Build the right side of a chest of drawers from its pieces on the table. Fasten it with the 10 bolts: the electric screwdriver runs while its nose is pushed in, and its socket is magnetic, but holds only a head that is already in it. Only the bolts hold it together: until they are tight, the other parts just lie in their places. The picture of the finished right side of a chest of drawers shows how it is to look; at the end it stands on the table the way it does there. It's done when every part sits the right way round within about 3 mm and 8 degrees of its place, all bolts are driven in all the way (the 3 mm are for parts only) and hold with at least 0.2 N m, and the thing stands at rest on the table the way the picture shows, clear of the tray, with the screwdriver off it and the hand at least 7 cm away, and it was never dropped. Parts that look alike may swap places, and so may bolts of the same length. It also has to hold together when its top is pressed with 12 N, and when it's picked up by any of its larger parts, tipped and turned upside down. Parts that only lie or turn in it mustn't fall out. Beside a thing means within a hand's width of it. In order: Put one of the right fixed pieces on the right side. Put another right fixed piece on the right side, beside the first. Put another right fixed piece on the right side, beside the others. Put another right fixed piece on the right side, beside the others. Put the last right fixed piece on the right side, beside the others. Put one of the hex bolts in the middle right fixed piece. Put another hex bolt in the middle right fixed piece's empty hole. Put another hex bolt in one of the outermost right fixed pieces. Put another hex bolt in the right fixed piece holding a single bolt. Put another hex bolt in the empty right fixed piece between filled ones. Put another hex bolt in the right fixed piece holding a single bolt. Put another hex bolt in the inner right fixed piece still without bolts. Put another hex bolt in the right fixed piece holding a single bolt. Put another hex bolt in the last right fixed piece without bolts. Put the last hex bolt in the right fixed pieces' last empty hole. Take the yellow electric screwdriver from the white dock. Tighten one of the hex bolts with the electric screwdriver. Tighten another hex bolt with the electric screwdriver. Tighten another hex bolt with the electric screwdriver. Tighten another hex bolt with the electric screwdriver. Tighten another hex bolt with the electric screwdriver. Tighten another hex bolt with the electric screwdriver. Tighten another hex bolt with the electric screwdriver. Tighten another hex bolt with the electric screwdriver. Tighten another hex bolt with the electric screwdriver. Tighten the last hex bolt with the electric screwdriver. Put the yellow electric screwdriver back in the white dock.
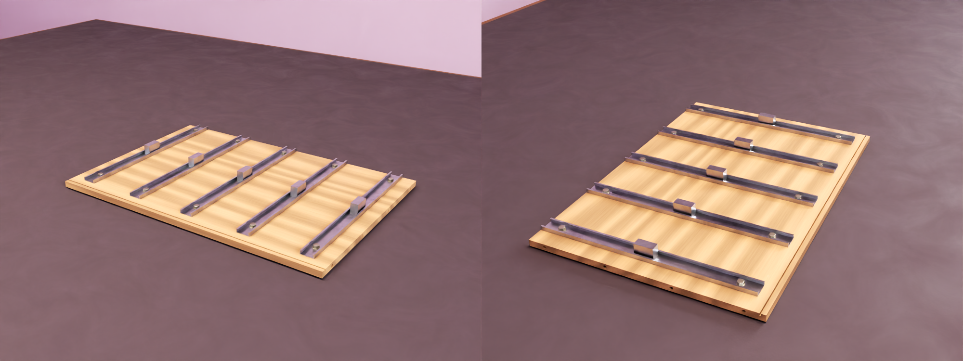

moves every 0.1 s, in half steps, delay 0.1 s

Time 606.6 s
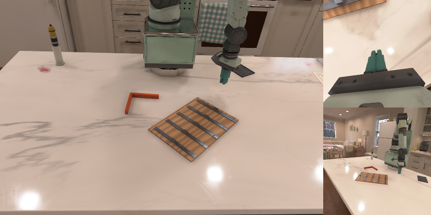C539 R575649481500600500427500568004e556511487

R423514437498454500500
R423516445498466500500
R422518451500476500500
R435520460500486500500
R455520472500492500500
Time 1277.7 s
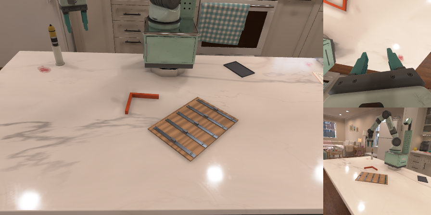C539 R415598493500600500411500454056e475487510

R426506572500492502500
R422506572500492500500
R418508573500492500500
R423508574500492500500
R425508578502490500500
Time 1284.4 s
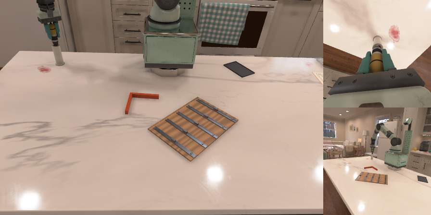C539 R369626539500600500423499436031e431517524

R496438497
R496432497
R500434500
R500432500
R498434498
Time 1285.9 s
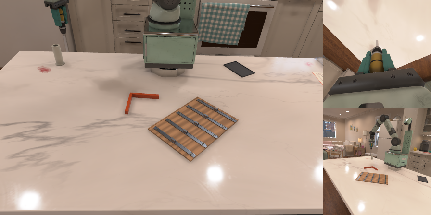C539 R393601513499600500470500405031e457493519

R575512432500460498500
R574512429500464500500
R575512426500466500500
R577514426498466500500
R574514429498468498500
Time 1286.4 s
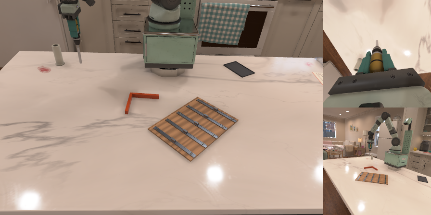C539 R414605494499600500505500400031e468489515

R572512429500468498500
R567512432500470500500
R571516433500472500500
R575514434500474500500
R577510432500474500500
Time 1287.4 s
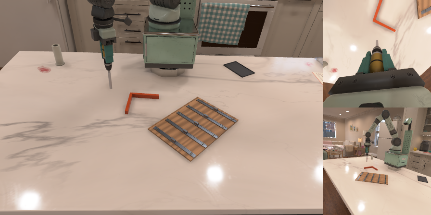C539 R454613456500600500552500415031e481490499

R578516430500484500500e523516458
R580514431500486500500
R579512433498488500500
R578512437498490500500
R580512437500490500500
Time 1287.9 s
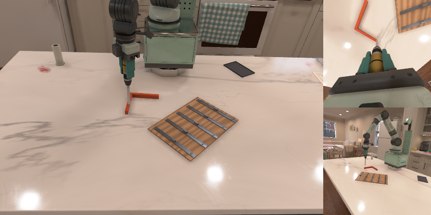C539 R475618437500600500563500422031e488494487

R578514439500492500500
R579516435500494500500
R572514439500496500500
R564512446
R549508461498498500500
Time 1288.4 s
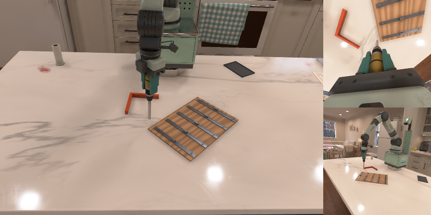C539 R494622422500600500567500426031e498502476

R536504473
R520500484
hold
hold
R500498500
hold
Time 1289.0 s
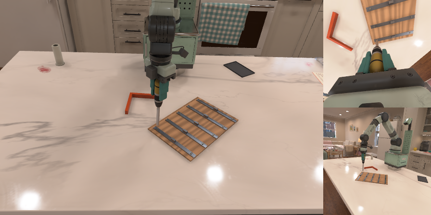C539 R502623415500600499568500427031e503505472

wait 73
R500500500
R500502500
R500508500
R500512500
R500512498
R498508498
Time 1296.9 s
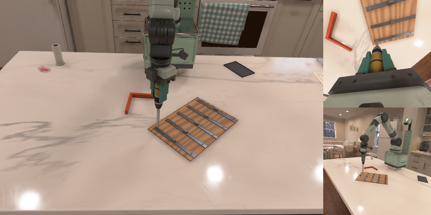C539 R502625415500600499568500427031e503506471

hold
R500500500
hold
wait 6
R500502500
R500506500
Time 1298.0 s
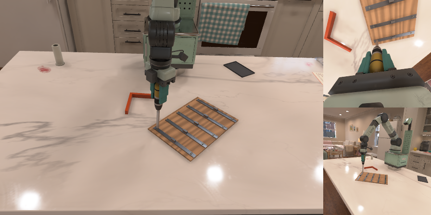C539 R502626415500600499568500427031e503507470

R500510500
R500510500
R500510500
R500510500
hold
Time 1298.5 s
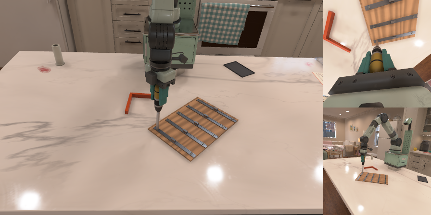C539 R502628415500600499568500427031e503508469

hold
hold
R500506500
R500508500
hold
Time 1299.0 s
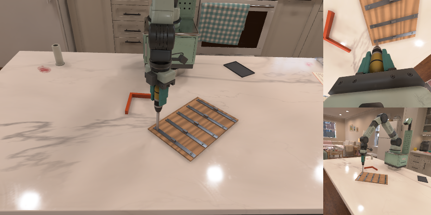C539 R502628415500600500568500427031e503508469

hold
hold
R500508502
hold
hold
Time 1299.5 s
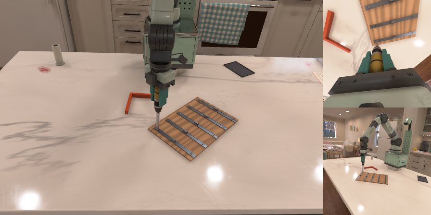C539 R502629415500600499568500427031e503508469

hold
hold
R500508500
hold
hold
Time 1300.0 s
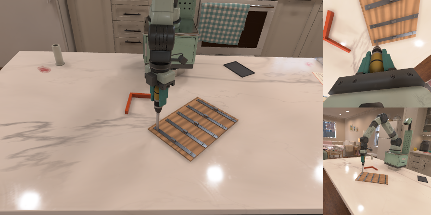C539 R502629415500600500568500427031e503509469

hold
hold
hold
R500508500
hold
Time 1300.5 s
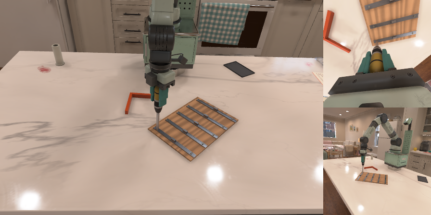C539 R502629415500600500568500427031e503509468

hold
hold
hold
R500508502
hold
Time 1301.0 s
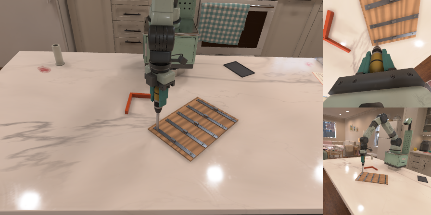C539 R502629415500600500569500427031e503509468

hold
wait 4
R500508500
hold
hold
hold
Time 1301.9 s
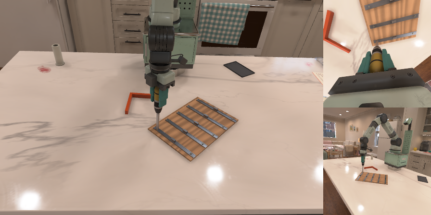C539 R502629415500600500568500427031e503509468

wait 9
Re546504497
hold
hold
hold
hold
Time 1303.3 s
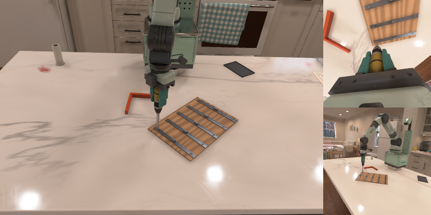C539 R502629415500600500568500427031e508509468

hold
R500506502
R500502502
R505500497502500502500
R510502492505500507500
R513504488508500510500
R513506486508500510500
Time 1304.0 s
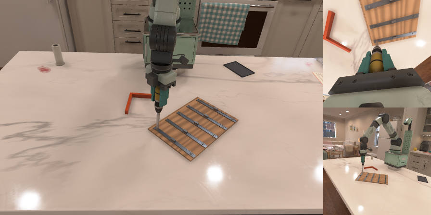C539 R503629414497600502568503427031e511510468

R515508485508500510500
R515510485510500510500
R517510485510500512500
R517512485510500512500
R517512485512500513500
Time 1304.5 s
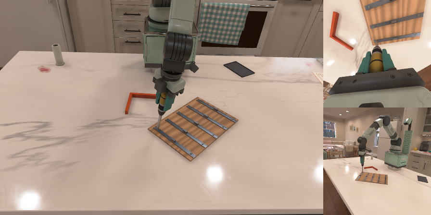C539 R506629410486598513567519428031e520517463

R517510485510500510500
R517510487510498510500
R515510489510500510500
R510510490509500508500
R507510493507500506500
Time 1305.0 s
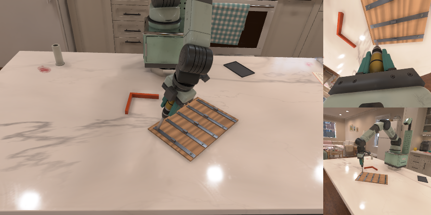C539 R510631406474593525564536432031e527528458

R505508497504500503500
R502504500
R502498502
R501490504
R505480513499498496500
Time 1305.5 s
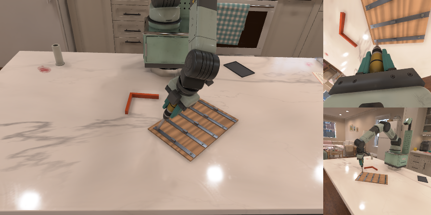C539 R511631405471592528562540433031e529532457

R509470524497496493500
R512468539489494485500
R513470558481492476500
R506476569475492470500
R500486569474492468500
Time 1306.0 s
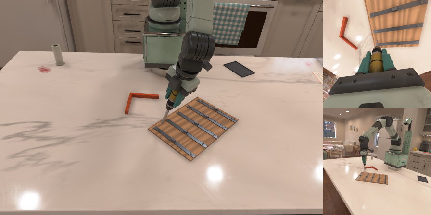C539 R514625414480596518569527433031e526515466

R495494556477494473500
R495496536483496482500
R496496518491498492500
R499498506
hold
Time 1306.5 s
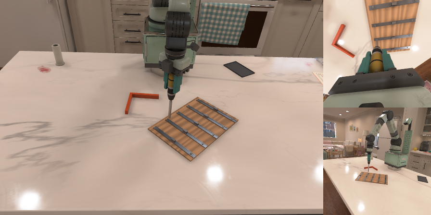C539 R513623426499600499575500434031e515500478

hold
hold
R500498500
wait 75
R500500500
R500502500
R500506500
R500508500
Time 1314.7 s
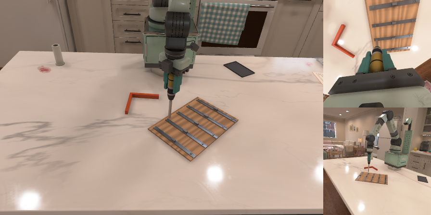C539 R513623427499600499575500434031e515500477

R500508500
R500508500
R500508500
R500508500
R500508500
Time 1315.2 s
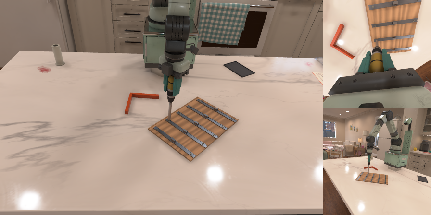C539 R513626426499600499575500434031e515502476

R500506500
R500506500
R500508500
R500510500
R500508500
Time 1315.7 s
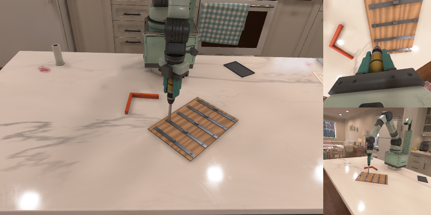C539 R513628426499600499575500434031e515503475

hold
hold
hold
hold
R498506500
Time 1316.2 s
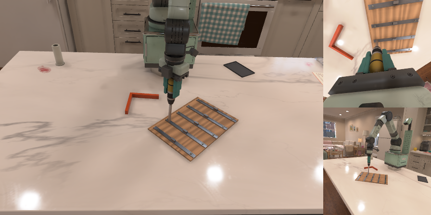C539 R513628426500600499575500434031e515503474

hold
R500506500
R500506500
hold
R498508502
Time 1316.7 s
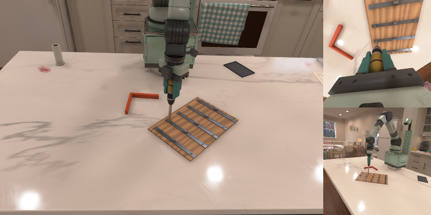C539 R513628426500600499575500434031e515503474

hold
hold
hold
hold
R500506500
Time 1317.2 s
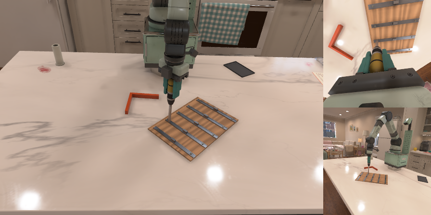C539 R513629426500600499575500434031e515503474

R500508500
hold
hold
hold
hold
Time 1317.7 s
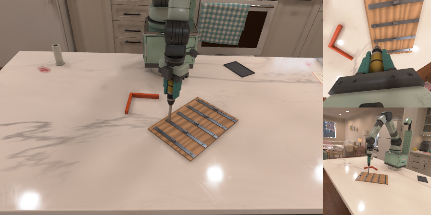C539 R513629426500600499575500434031e515504474

R498508500
hold
hold
hold
hold
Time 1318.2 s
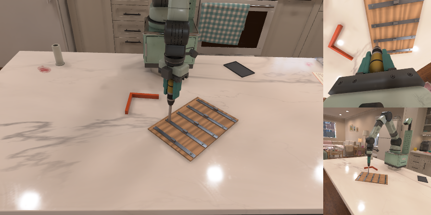C539 R513629426500600500575500434031e515504474

hold
R500508502
hold
hold
hold
hold
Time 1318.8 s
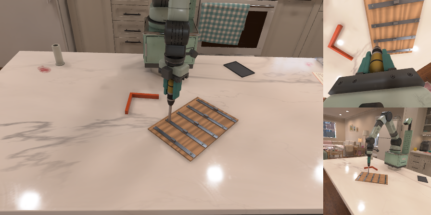C539 R513629426500600499575500434031e515504474

hold
hold
hold
R498508500
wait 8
Re519504498
hold
hold
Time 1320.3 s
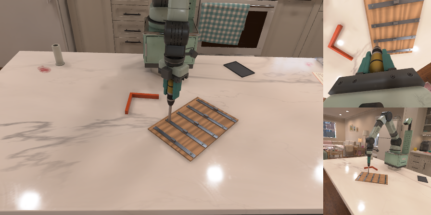C539 R513629426500600500575500434031e516504473

hold
hold
hold
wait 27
R500504502
R500500500
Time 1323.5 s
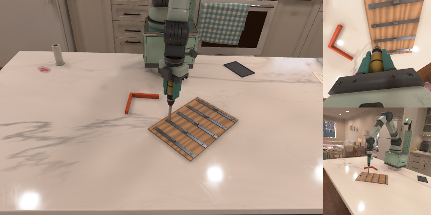C539 R513629426500600500575500434031e517504474

R502498498502500502500
R507500493503500505500
R512504490507500507500
R515504487508500510500
R517506487510500510500
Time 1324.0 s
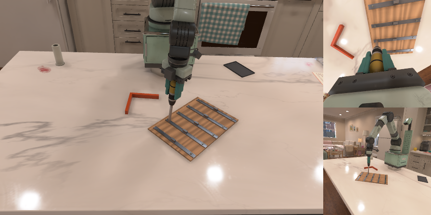C539 R515629425495600504575507434031e521505473

R517506485510500510500
R517506485510500510500
R518506483512500511500
R516506483512500511500
R513508484510500510500
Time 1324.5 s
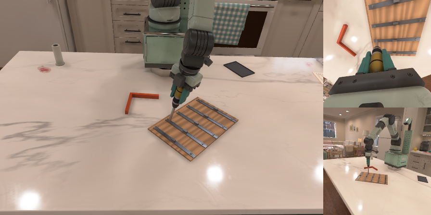C539 R519629421482597517573524436031e531513469

R511508484510500510500
R511510486510500510500
R511510488508500510500
R510508492506500509500
R505506495503500505500
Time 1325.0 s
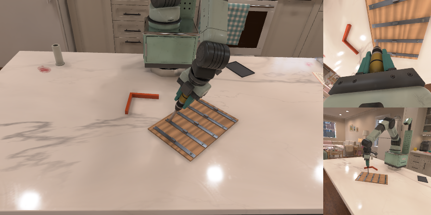C539 R522631417472592527570539440031e537524464

R500502498
R500498500
R500492500
R498480508495498495500
R494470519490498488500
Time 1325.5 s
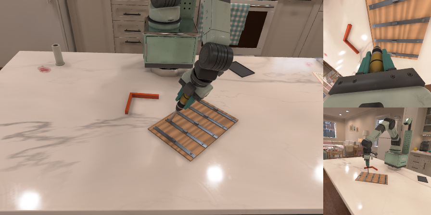C539 R523630417472592528569540440031e538525463

R496468540482494480500
R499470563475492472500
R503478576474490470500
R507488573477488473500
R512494562482490480500
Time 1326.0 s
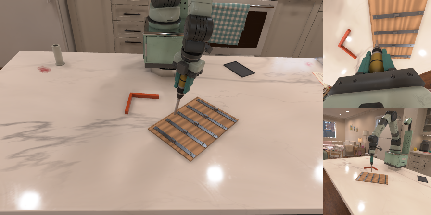C539 R523624432492599506579510440031e529504477

R513496537490494488500
R510498520495496493500
R505498507498498498500
hold
R500500500
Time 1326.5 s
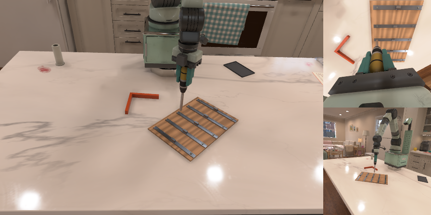C539 R525623439500600499583499444031e522496484

hold
hold
R500498500
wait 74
R500498498
R499496496
R497496493
R496496491
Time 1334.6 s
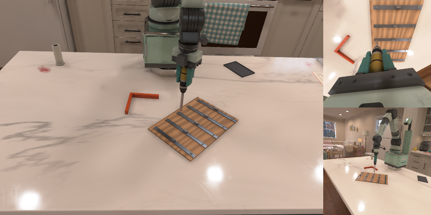C539 R525623438500600499583500444031e522496484

R497496493
hold
hold
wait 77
R500502500
R500504502
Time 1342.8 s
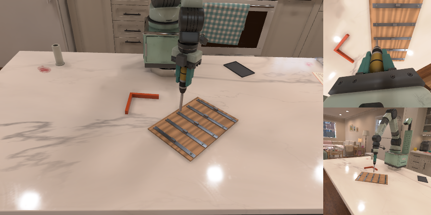C539 R525623437500600499583500444031e522496484

R502508502
R503512505
R503512505
R502508502
hold
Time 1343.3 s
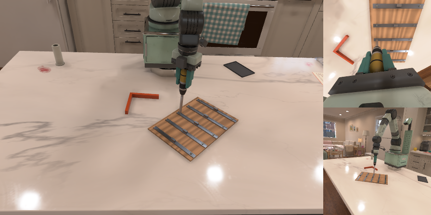C539 R525625438500600499583500444031e523498482

R500500500
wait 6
R500500500
R500504500
R500506500
R500506500
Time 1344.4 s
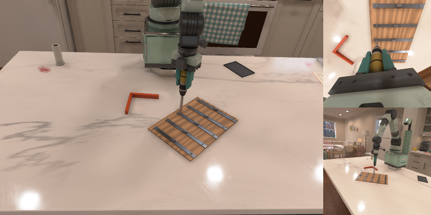C539 R525626438500600499583500444031e523498482

R500506500
R500506500
R500508500
hold
hold
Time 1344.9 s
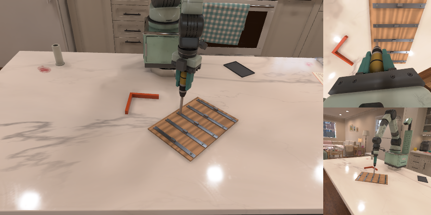C539 R525628438500600499583500444031e523499481

hold
R502506500
hold
hold
R500504500
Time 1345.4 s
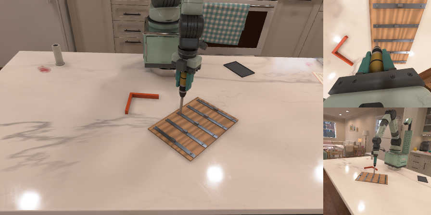C539 R525628438500600499583500444031e523499480

R500506500
hold
hold
R500506500
hold
